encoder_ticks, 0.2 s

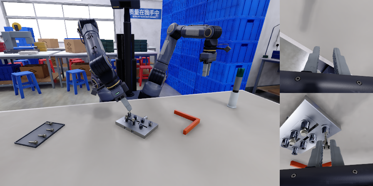R joints -31 25 -27 99 23 60 85, 451 -76 68, 1 48 -88, -100 0 -1, 14. L joints -24 -6 -37 93 -23 87 17, 332 401 172, 1 0 -100, 50 -86 1, 25. Torso joints 309. Base. Camera 1046 -164 369, -91 22 -36, 23 97 0
1692,2328,1740,3175,2311,2727,3011,14,1774,1975,1626,3107,1783,3041,2245,25,309,0,0,2048

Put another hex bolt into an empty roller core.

1750,2323,1762,3189,2377,2732,2936,0,1774,1975,1626,3107,1783,3041,2245,25,309,0,0,2048
